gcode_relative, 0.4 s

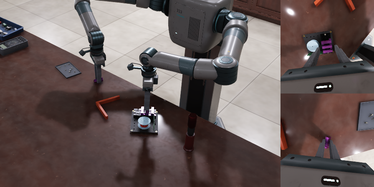R 490 -324 17, 0 0 -100, -48 -88 0, 18. L 557 72 92, 0 -1 -100, -80 -60 0, 64. Base. Camera 1709 943 1217, -63 -50 -60, -63 77 2

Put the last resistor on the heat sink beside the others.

T1 G91 G1 X1.6 Y3.5 Z40.7 A1.7 B0.2 C0.2 S9.0
T2 G91 G1 X0.6 Y-31.0 Z28.0 A-10.1 B-0.7 C-3.9 S64.5
